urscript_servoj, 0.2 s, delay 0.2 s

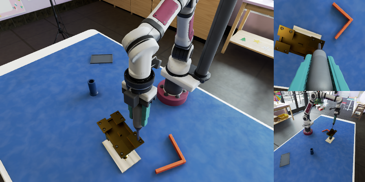R joints -14 21 79 -28 96 -20, 403 105 295, 0 2 -100, -9 100 2, 33. Camera 628 296 724, -51 -46 -73, -68 73 2
servoj([-0.2472, 0.3713, 1.3789, -0.4920, 1.6719, -0.3475])
rq_move(151)

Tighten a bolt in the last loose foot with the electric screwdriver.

servoj([-0.1520, 0.5427, 1.1047, -0.5566, 1.8084, -0.5018])
rq_move(181)
